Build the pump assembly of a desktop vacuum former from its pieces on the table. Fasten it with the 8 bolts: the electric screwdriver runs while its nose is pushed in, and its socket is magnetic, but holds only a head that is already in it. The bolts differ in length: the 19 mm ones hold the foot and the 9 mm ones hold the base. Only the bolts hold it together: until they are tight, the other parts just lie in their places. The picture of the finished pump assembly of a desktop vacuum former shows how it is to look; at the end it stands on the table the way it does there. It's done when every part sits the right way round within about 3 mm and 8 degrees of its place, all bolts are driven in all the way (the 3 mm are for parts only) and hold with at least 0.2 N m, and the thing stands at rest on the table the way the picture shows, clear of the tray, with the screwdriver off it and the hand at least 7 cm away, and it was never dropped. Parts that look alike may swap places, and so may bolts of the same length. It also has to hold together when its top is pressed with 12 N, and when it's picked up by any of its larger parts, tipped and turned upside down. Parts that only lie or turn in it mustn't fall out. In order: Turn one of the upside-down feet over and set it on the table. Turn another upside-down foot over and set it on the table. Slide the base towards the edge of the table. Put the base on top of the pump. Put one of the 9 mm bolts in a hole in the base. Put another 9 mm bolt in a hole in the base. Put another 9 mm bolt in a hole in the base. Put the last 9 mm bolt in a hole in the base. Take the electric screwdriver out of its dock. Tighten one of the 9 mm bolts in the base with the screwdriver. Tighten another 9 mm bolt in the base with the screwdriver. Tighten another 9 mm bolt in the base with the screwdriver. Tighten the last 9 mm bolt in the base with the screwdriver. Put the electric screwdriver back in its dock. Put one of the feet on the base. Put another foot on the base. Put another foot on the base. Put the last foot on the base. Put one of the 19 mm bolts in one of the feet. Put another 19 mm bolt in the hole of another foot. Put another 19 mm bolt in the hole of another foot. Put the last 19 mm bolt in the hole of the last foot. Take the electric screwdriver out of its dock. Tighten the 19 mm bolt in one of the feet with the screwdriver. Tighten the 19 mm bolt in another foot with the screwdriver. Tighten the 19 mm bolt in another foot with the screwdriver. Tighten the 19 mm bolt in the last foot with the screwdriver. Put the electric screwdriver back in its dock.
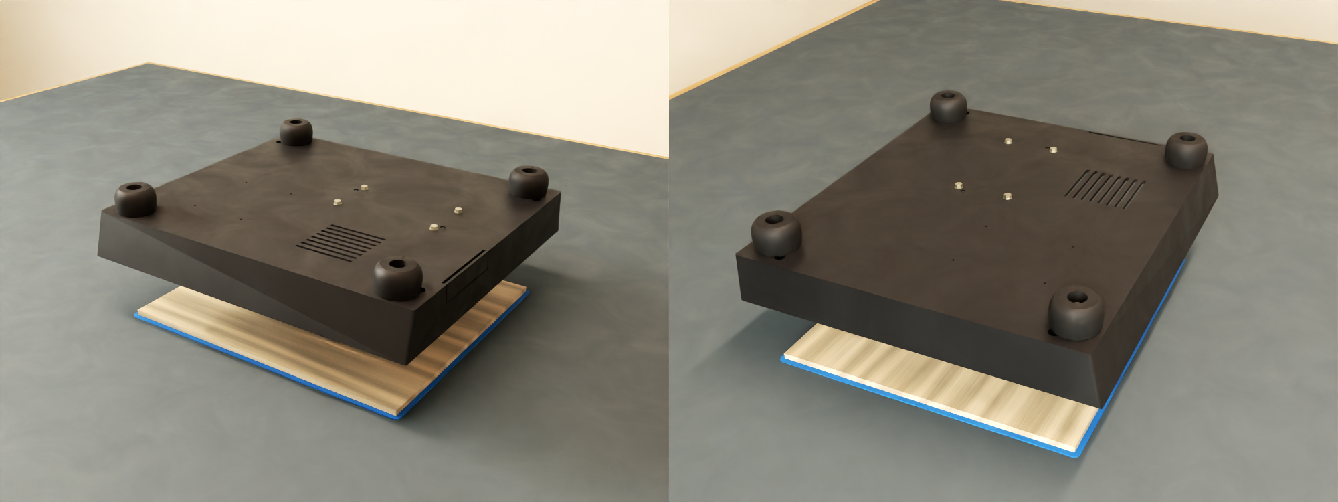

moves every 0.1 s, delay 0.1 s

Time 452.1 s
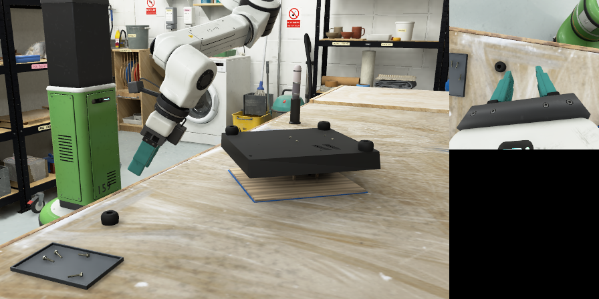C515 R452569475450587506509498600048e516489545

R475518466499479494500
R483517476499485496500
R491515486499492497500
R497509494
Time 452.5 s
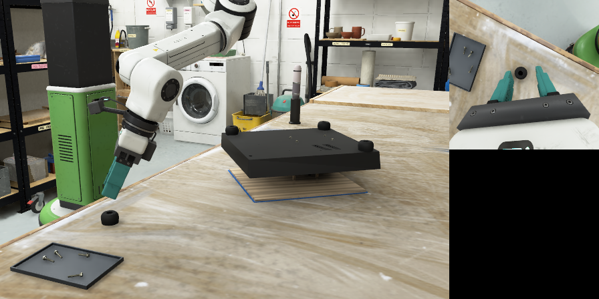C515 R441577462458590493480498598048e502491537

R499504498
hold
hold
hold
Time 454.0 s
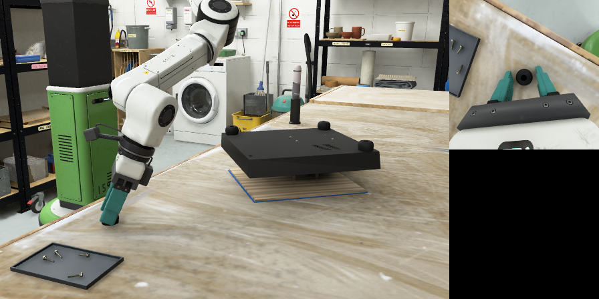C515 R440589459459591490478500598048e493495536

hold
hold
R500500500500500500495
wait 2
R500499500
hold
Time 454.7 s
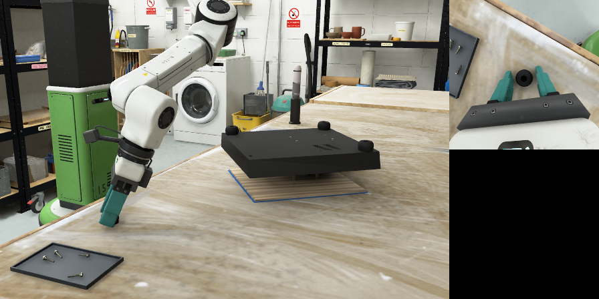C515 R440589459459591490478500598048e492495536

R500499500500500500495
R500500500
R500500500500500500495
hold
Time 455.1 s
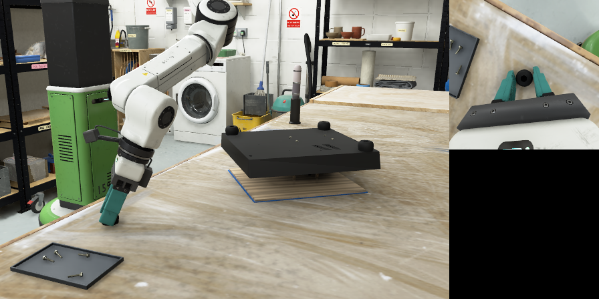C515 R440589459459591490478500598034e492495535

R500500500500500500495
hold
hold
R500500500500500500505
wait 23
R500499500
R500494500
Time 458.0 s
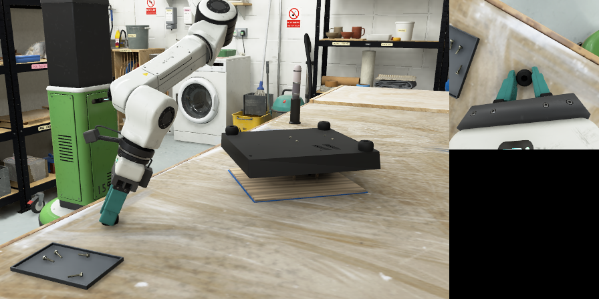C515 R440589459459591490478500598033e492495535

R500488501
R508480506500505500500
R518474512501510500500
R529471517501513500500
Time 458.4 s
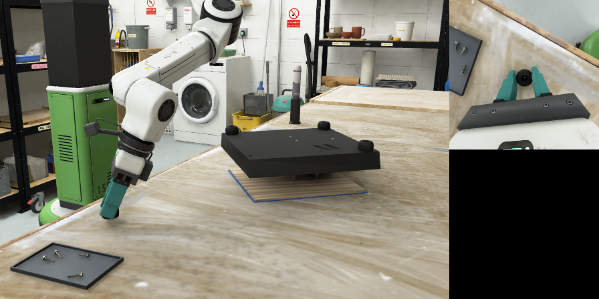C515 R442583461459591492482501598033e501492537

R536472521501515500500
R541474523500516500500
R543477525501516500500
R545478525501516500500
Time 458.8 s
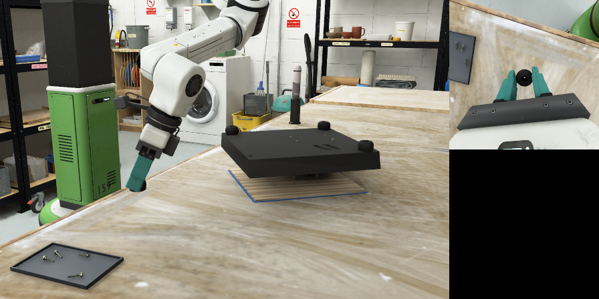C515 R458572469458591501503501600033e517486543

R546480524501516500500
R547482523501515500500e528489518
R548484521500514500500
R548486519500514500500
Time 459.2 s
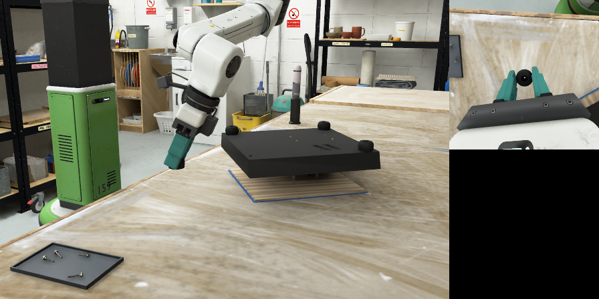C515 R474565478460591509522500598033e527482549

R548487518501513500500
R550490517501512500500
R552492516501510500500
R549495514501507500500
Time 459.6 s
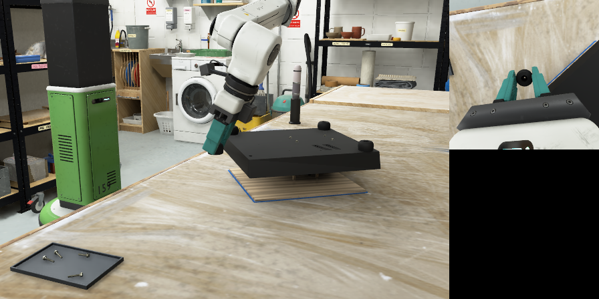C515 R498559487462591517541500591033e537476557

R545498510
R533503507500501500500
R519506504
R507506501
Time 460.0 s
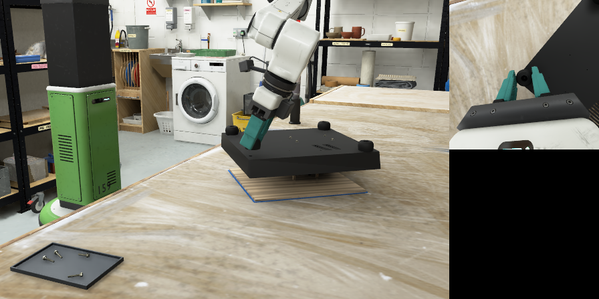C515 R513559491463591519545500589033e539475560

R502502500500500500500
R500500500
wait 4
R499501500
R499506499
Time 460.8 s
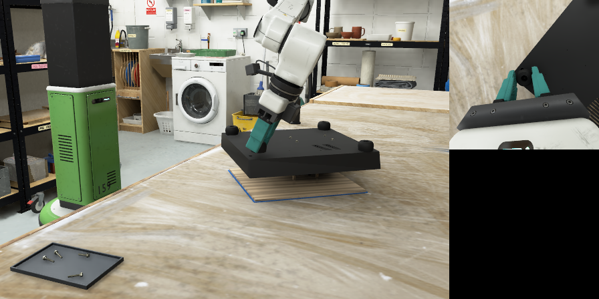C515 R515560491462591519546500589033e539475560

R499509498
R499507498
R499503499
R500501500
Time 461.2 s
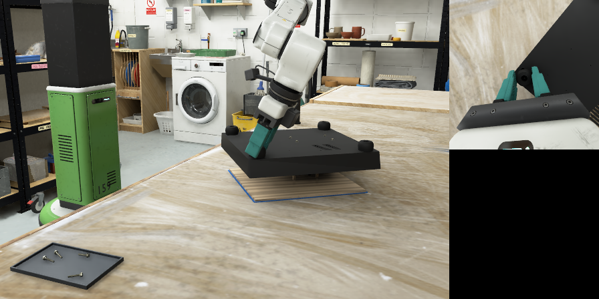C515 R515563490462591519546500589033e537477558

hold
hold
hold
hold
R500500500500500500514
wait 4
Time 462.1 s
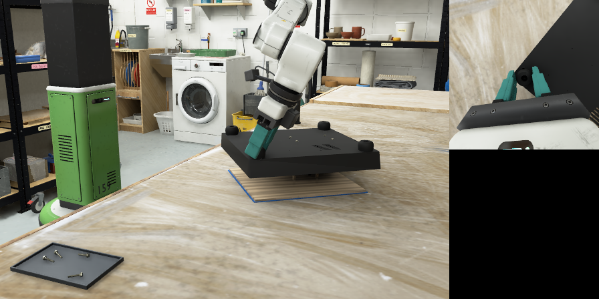C515 R515564490462591519546500589044e537477558

R500500501
hold
hold
hold
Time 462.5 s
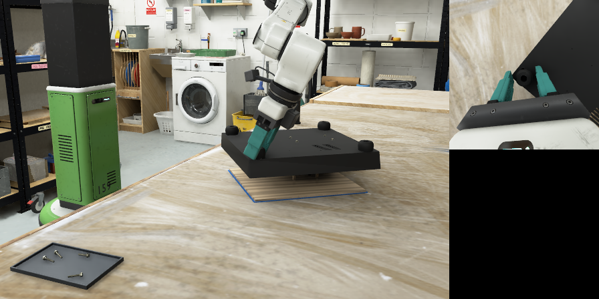C515 R515564490462591519546500589047e537477559

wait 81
R501496499
R502490498
R498483499500501499495
R490477503499502498500
R478482507497505495500
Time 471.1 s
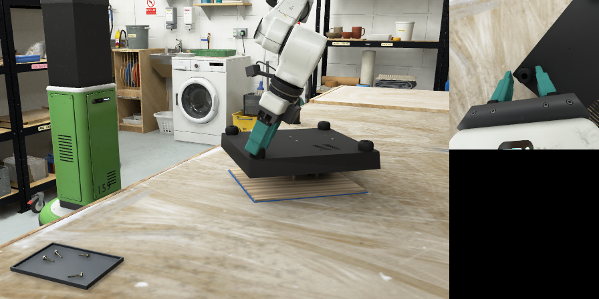C515 R515560490463591519546500589047e539475559

R464497512495508491500
R452513514493510488495e499506504
R450522513491510487500
R453528511490510487495
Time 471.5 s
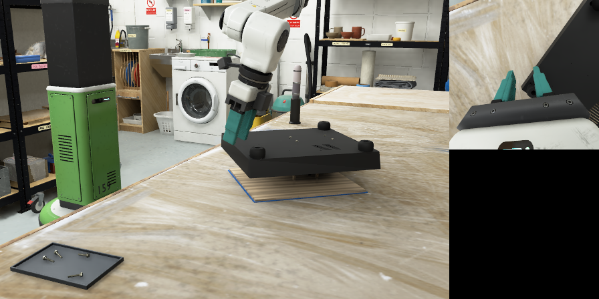C515 R498559495479597515556500583037e540474561

R455533509490509487500
R459534507490508488495
R463533507490507490500e478526492
R470528505492506493495
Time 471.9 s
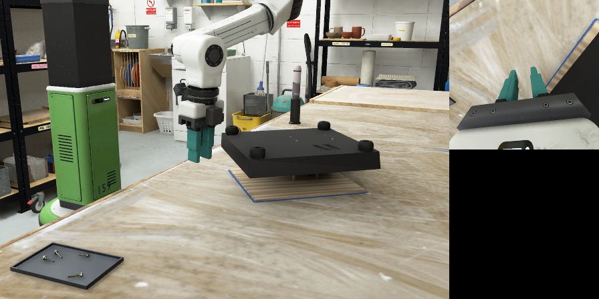C515 R482571498496600504565499576027e535480557

R479520502495504496500
R489511500498502498495
hold
R500500500500500500495
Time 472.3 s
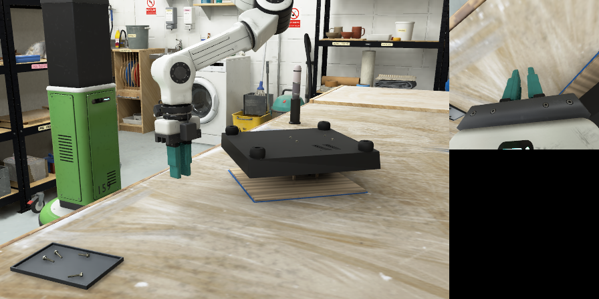C515 R473580499504600496570500571017e528488555

hold
R500500500
hold
B500499500
B500494500
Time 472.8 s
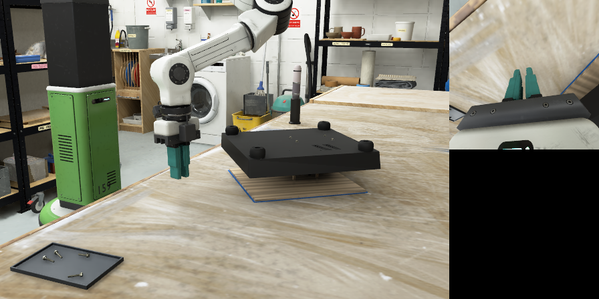C515 R473580499503600496570500571012e528488555

R500499500500500500503 B500486500
R499500499 B500478500
B500470499
B500463499
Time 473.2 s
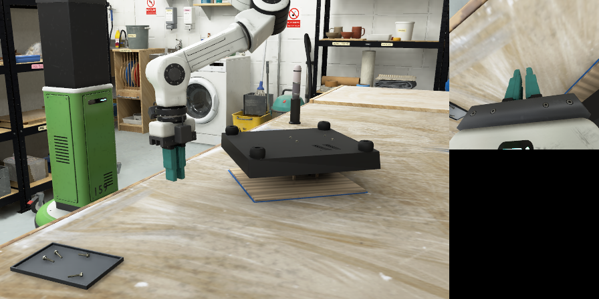C515 R470580494503600496570500571012e525488550

R500500500500500500503 B500457499
R500499500500500500495 B500452499
B501448499
B501444499
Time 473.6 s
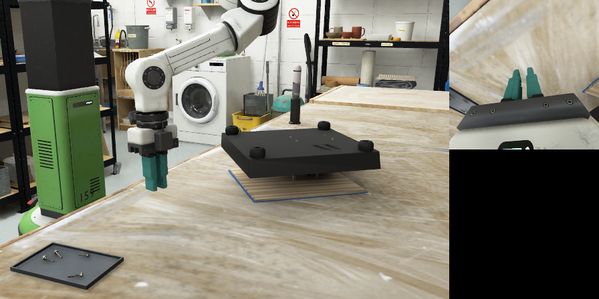C515 R460580474503600496570500571015e514488528

B500443499
R500500500 B500443499
B500444499
B500446499
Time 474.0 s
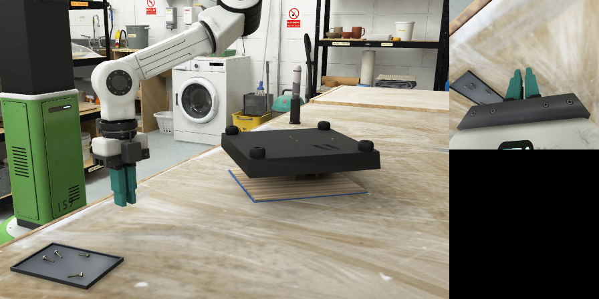C515 R449580455503600496571500571010e505488510

B500449499
B500454499
B500461499
B500467499
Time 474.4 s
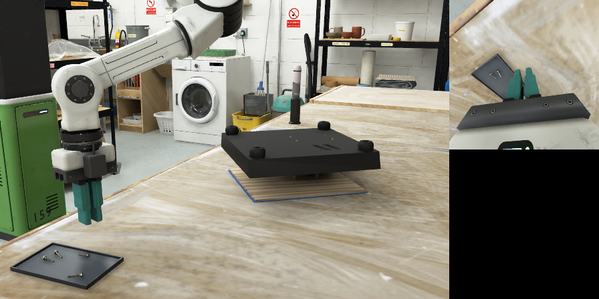C515 R437580432503600496571500571010e492488487

B500474500
B500483500
B500491499
hold
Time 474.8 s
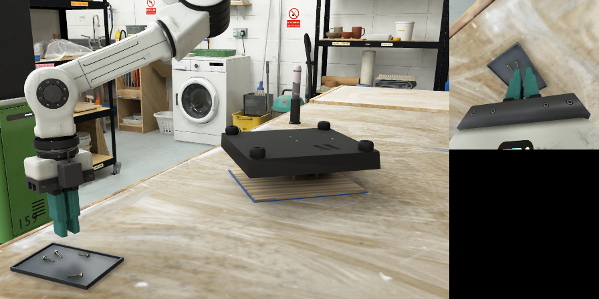C515 R433580424503600496571500571010e488488479

hold
hold
hold
hold
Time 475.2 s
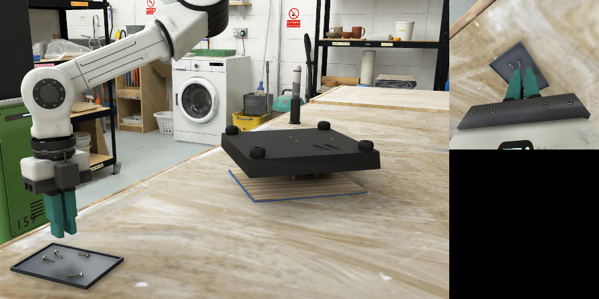C515 R432580423503600496571500571010e488488479

hold
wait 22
R497503502
R492508504
R487512505
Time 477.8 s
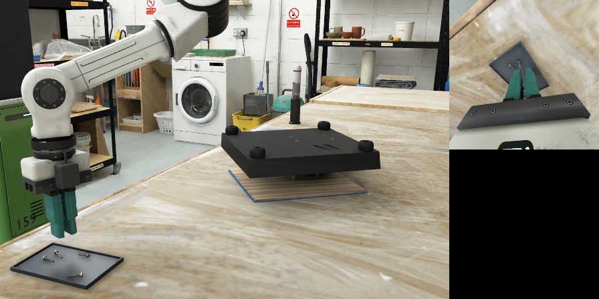C515 R432581424503600496571500571010e487489479

R485515506500500499500
R489513505
R494509504
R498507501
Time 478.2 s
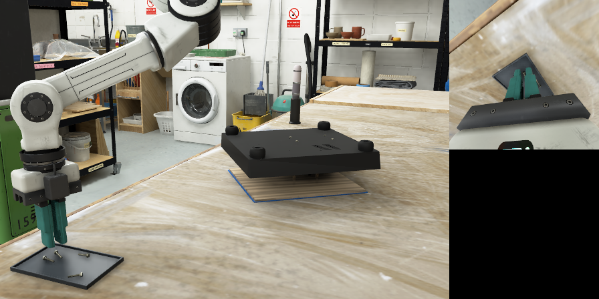C515 R427586426504600496571500570010e484492478

R499507500
R499506500
R500505501
R500504501
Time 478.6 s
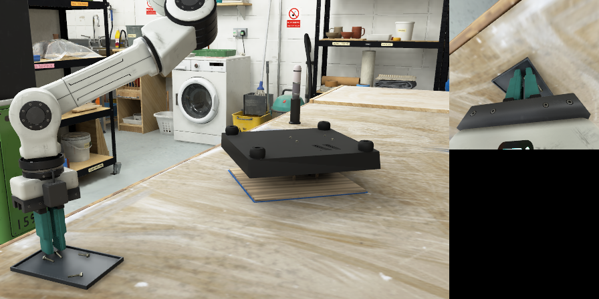C515 R426589426504600496571500571010e482493478

hold
R500501500500500500490
hold
hold
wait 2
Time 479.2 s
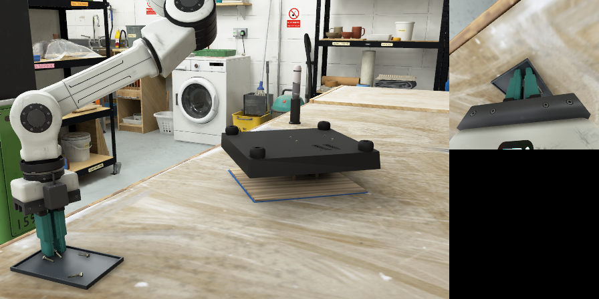C515 R426590426504600496571500570007e482494479

hold
hold
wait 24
R501497501
R501491501
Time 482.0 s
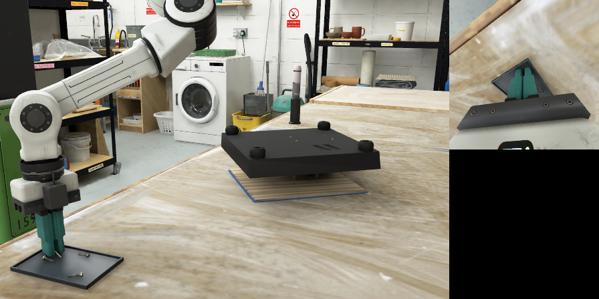C515 R426590426504600496571500570006e482494479

R508485506502500502500
R521484517506500506500
R534484525508497509500e534484527
R540484528509493510500
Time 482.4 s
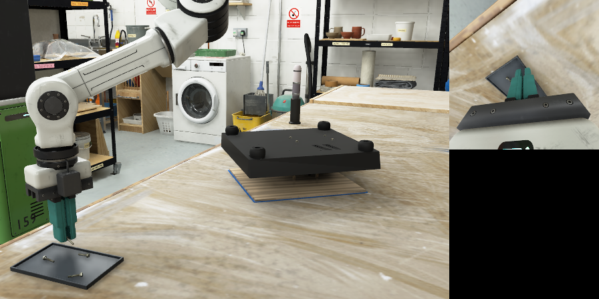C515 R434583432497600502570500572006e492488485

R542484529509488510500
R543485527509483510500
R543485526508479511500e526488547
R542483525507477511500
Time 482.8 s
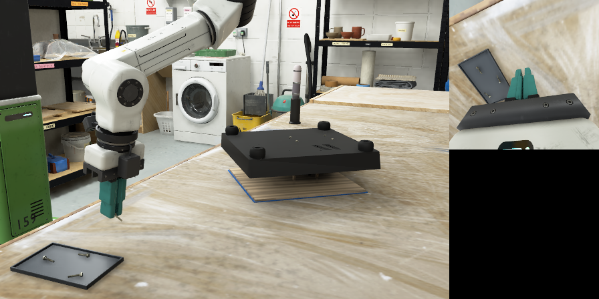C515 R452577444480597511552500586006e505482502

R543483524506475511500
R543485522505474512500
R545485522503473512500
R548484521502473512500e506495555
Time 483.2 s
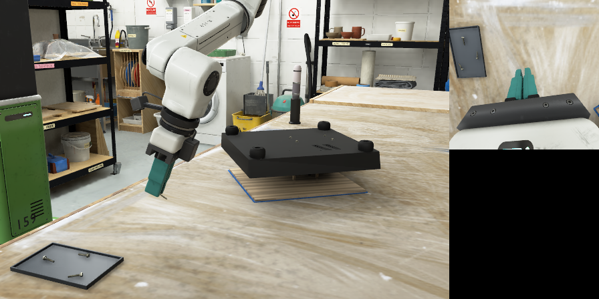C515 R470570454460592506516500599006e512477524

R549483520501473512500
R550483520500472512500
R550484520498471511500
R551484520497471511500
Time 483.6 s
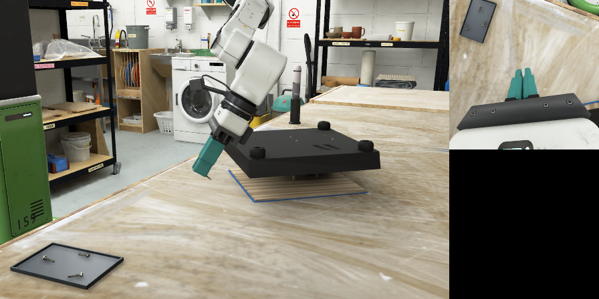C515 R491563462447583486475500597006e511476546

R551485521496471511500
R552486523495471510500
R551486524493471509500
R551485524492470509500
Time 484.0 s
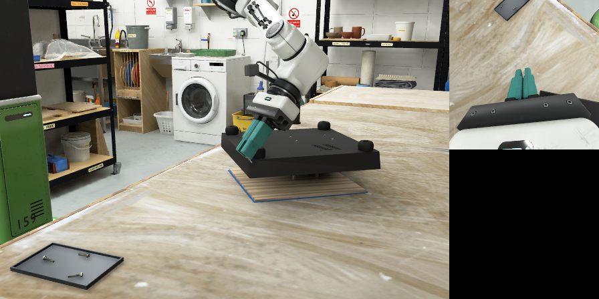C515 R510558470446575461441500581006e507476560

R551485524492470508500
R553486523492469506500
R553487522492469505500
R553487522491468504500
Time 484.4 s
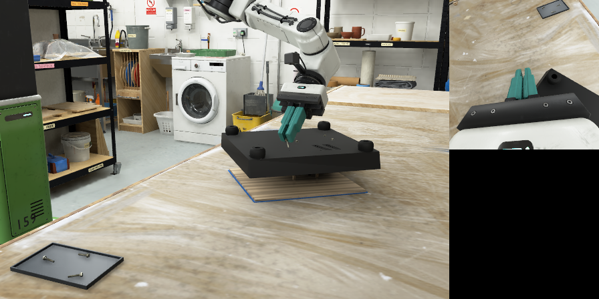C515 R535551482466562429410500543006e497480576

R554488523492468502500
R554491524493467501500
R552496524495467500500
R545502521497467499500
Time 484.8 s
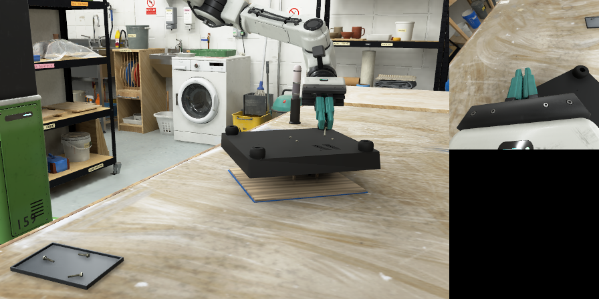C515 R558547492503553415400500497006e489483584

R533507515498473499500
R518510508499483499500
R506509503500492500500
R500505500
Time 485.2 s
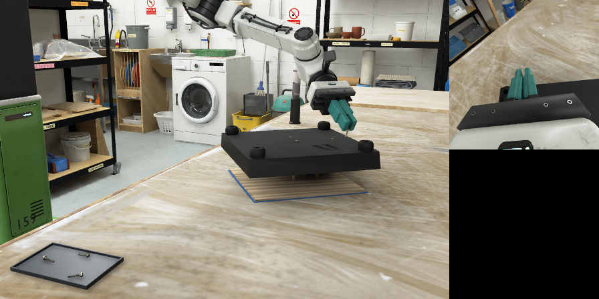C515 R567551496526551418405500470006e487483586

hold
R500500499
hold
hold
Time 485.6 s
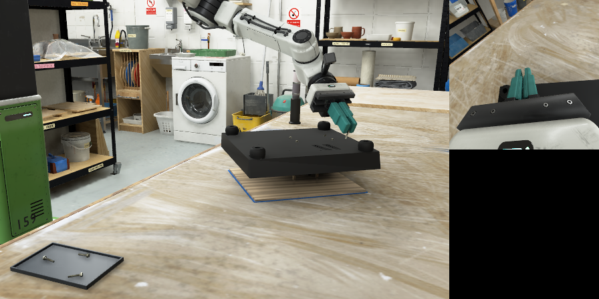C515 R567551496526552419405500469006e487483586

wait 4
R504500502
R510501503
R516501506
R521501508
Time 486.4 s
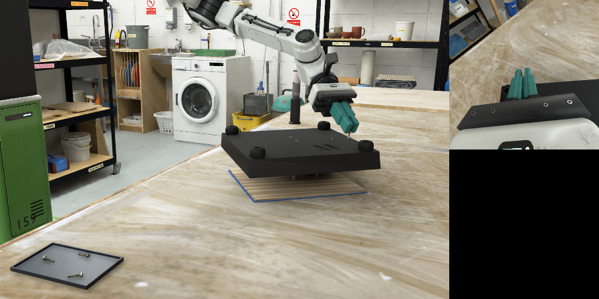C515 R570552497526552418405500470006e488485584

R523501509
R523503508
R516505506
R507506503
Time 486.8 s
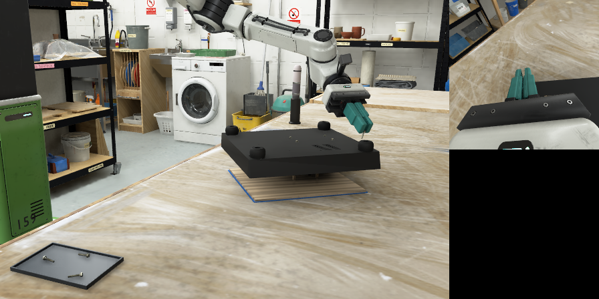C515 R579552501526552418405500470006e492487577

R502507500
R500506500
R500504500
R500502501
